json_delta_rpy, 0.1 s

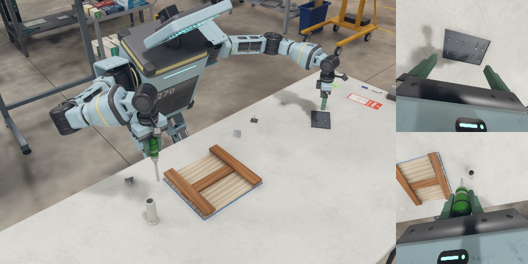R 471 -339 332, 0 0 -100, 0 -100 0, 31. L 466 645 107, 0 0 -100, 62 -79 0, 110. Base. Camera 1340 -779 1122, -65 47 -60, 61 79 -4

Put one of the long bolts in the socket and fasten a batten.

{"right": {"grip": 0.00}, "left": {"position": {"x": 6.5, "y": -2.5, "z": -9.0}, "grip": 0.75}}
